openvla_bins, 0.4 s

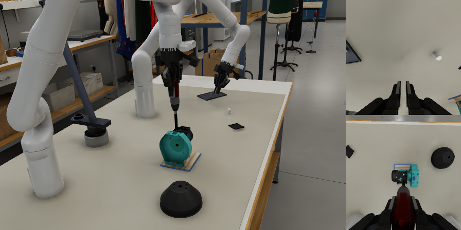R 3 -91 1035, 6 92 39, -40 38 -83, 30. L 230 -132 1547, -35 92 18, 34 31 -89, 10. Camera 605, -6 -92 -39

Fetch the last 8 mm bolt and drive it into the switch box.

128 128 128 128 128 128 1 133 115 179 170 57 90 30
